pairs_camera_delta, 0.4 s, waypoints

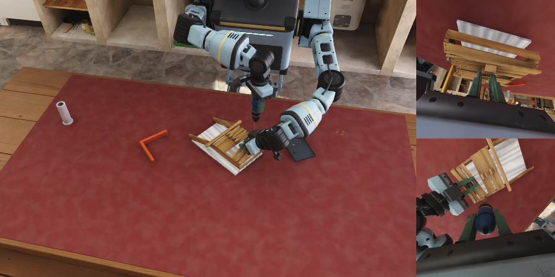R 187 -124 1443, 2 67 74, -45 -65 61, 36. L 145 22 1515, -47 10 88, -72 53 -44, 17. Base. Camera 1241, -3 -67 -74

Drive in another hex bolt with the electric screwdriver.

R: position x=+0 y=+3 z=+3 rotation rx=+0.0 ry=+0.2 rz=-0.3 grip=-10 | L: position x=-5 y=-4 z=+5 rotation rx=+0.4 ry=+0.1 rz=+0.5 grip=-7 | base forward=+0 left=+0 turn_left=+0.0
